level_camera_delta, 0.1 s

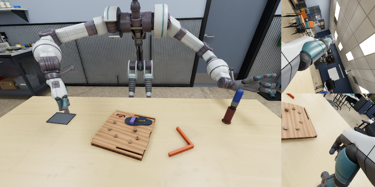R -416 417 547, -1 100 0, 43 0 -90, 39, tips 22 17 143, 22 98 145, 9 54 93. L 571 312 560, -53 -37 -76, -83 2 56, 0, tips 84 -118 98, 33 -101 129, 7 -105 137. Base. Camera 550, -2 52 85, 100 3 0

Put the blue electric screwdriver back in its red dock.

R500500500500500500499t500500500i499500501m500500500 L503497501500500500500t500500500i500501501m500500500 B500500500
